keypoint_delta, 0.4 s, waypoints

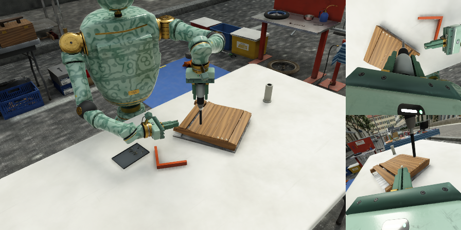R -33 752 1019, 91 11 40, 40 0 -92, 2. L 78 616 1017, 0 100 0, -99 0 11, 36. Base. Camera 893, -3 57 82, 100 6 0

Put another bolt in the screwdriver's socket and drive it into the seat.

R500500500501500496498500504 L420466504509500499489501501 B500500500
